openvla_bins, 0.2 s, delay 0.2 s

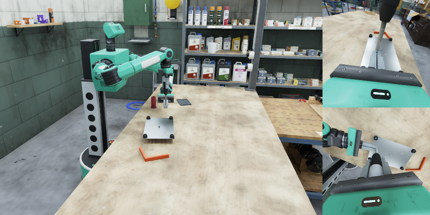R 28 -139 1653, 0 94 35, 45 31 -84, 31. L 30 -8 1715, -3 59 -81, -100 -1 3, 2. Base. Camera 720, 0 -94 -35

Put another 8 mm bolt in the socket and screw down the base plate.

127 127 130 128 128 128 48 128 128 128 128 128 128 0 128 128 128
